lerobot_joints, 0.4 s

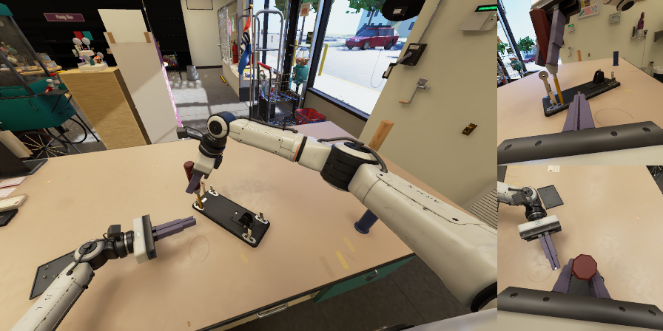R joints 78 11 -75 65 86 -69 -25, 582 70 153, 12 48 -87, 97 -24 0, 30. L joints 17 32 -26 77 -62 58 -92, 508 90 56, 28 -94 -19, -96 -29 0, 2. Torso joints 349. Base. Head -14 40. Camera 152 -21 568, 75 -19 -64, -25 -97 0
{"right_j1.pos": 77.8, "right_j2.pos": 10.5, "right_j3.pos": -75.5, "right_j4.pos": 65.3, "right_j5.pos": 86.1, "right_j6.pos": -68.7, "right_j7.pos": -25.3, "right_grip.pos": 24, "left_j1.pos": 17.3, "left_j2.pos": 31.6, "left_j3.pos": -26.1, "left_j4.pos": 77.4, "left_j5.pos": -62.4, "left_j6.pos": 58.1, "left_j7.pos": -92.1, "left_grip.pos": 1, "t1.pos": 348.7, "forward.pos": 0.0, "left.pos": 0.0, "turn_left.pos": 0.0, "pan.pos": -14.3, "tilt.pos": 39.7}

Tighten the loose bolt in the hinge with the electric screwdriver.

{"right_j1.pos": 77.6, "right_j2.pos": 10.6, "right_j3.pos": -75.4, "right_j4.pos": 65.3, "right_j5.pos": 86.2, "right_j6.pos": -68.6, "right_j7.pos": -25.4, "right_grip.pos": 0, "left_j1.pos": 17.3, "left_j2.pos": 31.6, "left_j3.pos": -26.1, "left_j4.pos": 77.4, "left_j5.pos": -62.4, "left_j6.pos": 58.1, "left_j7.pos": -92.1, "left_grip.pos": 0, "t1.pos": 348.6, "forward.pos": 0.0, "left.pos": 0.0, "turn_left.pos": 0.0, "pan.pos": -14.3, "tilt.pos": 39.7}
